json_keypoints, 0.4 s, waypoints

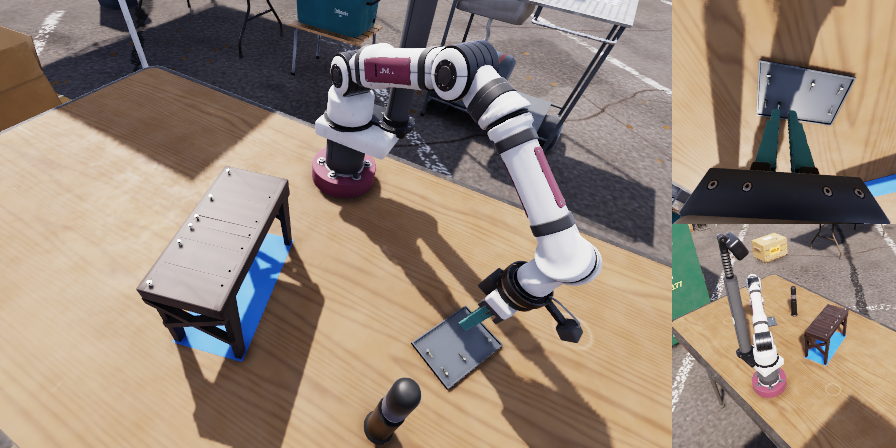R 269 410 50, -5 -15 -99, 92 -40 2, 12. Camera 645 293 619, -59 -28 -76, -49 87 7
{"arm": {"points": [275.0, 428.1, 168.6, 254.7, 416.3, 49.8, 284.0, 403.7, 50.4]}}

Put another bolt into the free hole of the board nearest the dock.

{"arm": {"points": [271.3, 431.6, 152.2, 249.5, 424.1, 33.4, 277.9, 409.8, 33.3]}}
